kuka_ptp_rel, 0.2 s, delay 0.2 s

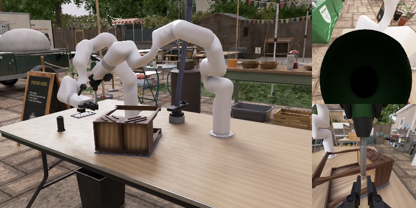R joints -51 25 35 128 63 83 -146, 479 -222 178, 0 99 -13, 100 0 0, 13. L joints 26 18 18 96 50 45 97, 479 -189 316, -7 -77 -64, -100 9 0, 29. Camera 1466 958 544, -77 -59 -23, -60 80 -3

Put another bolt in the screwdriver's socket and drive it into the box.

R: PTP_REL {A1 -2.10, A2 -3.34, A3 -2.66, A4 0.14, A5 -5.02, A6 1.11, A7 0.98}
R: GRIP(16.0)
L: PTP_REL {A1 -2.90, A2 -5.02, A3 -0.96, A4 5.23, A5 2.36, A6 2.17, A7 -2.85}
L: GRIP(0.0)
